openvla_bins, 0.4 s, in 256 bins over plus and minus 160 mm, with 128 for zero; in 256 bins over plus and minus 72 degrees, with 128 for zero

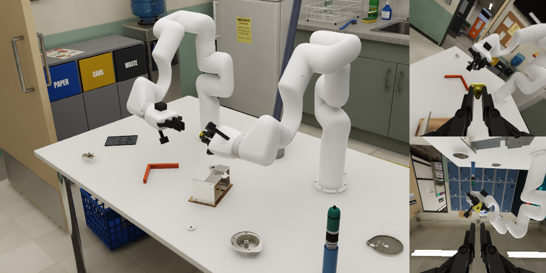R -99 -42 1737, 69 33 -64, 72 -29 63, 8. L 12 4 1636, -68 -19 71, 52 -81 27, 14. Camera 953, -5 -91 -42

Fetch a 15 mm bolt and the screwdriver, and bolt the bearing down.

90 130 186 130 109 149 26 140 145 141 75 140 141 1
